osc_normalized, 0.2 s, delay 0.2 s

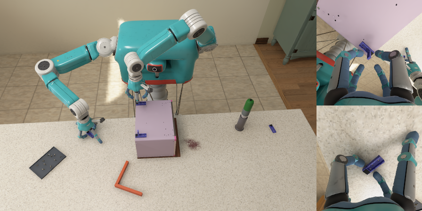R 404 -373 2, 0 0 -100, 76 -65 0, 30, tips 0 -22 111, 92 0 112, 0 22 111, -96 0 109. L 346 -99 220, -2 1 -100, 100 0 -2, 40, tips 0 27 123, 27 0 123, 0 -27 123, -27 0 123. Base. Camera 1151 -21 1088, -65 2 -76, 3 100 -1

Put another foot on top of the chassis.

[0.000, 0.000, 0.000, 0.000, 0.000, 0.000, 0.68, 0.000, 0.030, -0.003, 0.000, 0.000, 0.000, 0.000, -0.033, -0.001, 0.000, 0.000, 0.000, 0.000, 0.000, 0.000, 0.000, 0.000, 0.000, 0.37, 0.000, 0.000, 0.000, 0.000, 0.000, 0.000, 0.000, 0.000, 0.000, 0.000, 0.000, 0.000, 0.000, 0.000, 0.000]
